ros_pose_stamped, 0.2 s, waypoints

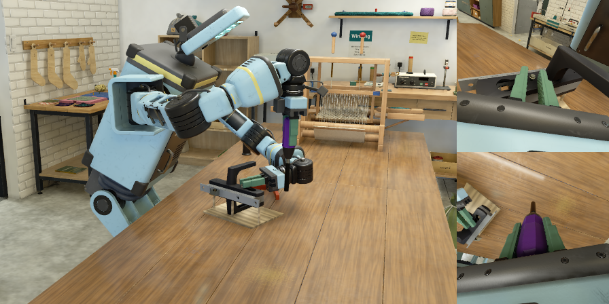R 531 -350 326, 0 0 -100, 50 -87 0, 34. L 362 -143 124, -84 -53 -12, -53 85 1, 17. Base. Camera 716 -1731 637, -24 94 -24, 97 25 1
right_pose: {position: {x: 0.5312, y: -0.3505, z: 0.3261}, orientation: {x: 0.966, y: 0.258, z: 0.000, w: 0.001}}
right_gripper: {position: 0.0336}
left_pose: {position: {x: 0.3623, y: -0.1427, z: 0.1243}, orientation: {x: 0.211, y: -0.717, z: 0.182, w: 0.639}}
left_gripper: {position: 0.0173}
base: {forward: 0.0000, left: 0.0000, turn_left: 0.000}

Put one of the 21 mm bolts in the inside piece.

right_pose: {position: {x: 0.5310, y: -0.3504, z: 0.3273}, orientation: {x: 0.965, y: 0.260, z: 0.000, w: 0.000}}
right_gripper: {position: 0.0000}
left_pose: {position: {x: 0.3622, y: -0.1426, z: 0.1244}, orientation: {x: 0.206, y: -0.723, z: 0.180, w: 0.634}}
base: {forward: 0.0003, left: -0.0002, turn_left: 0.000}
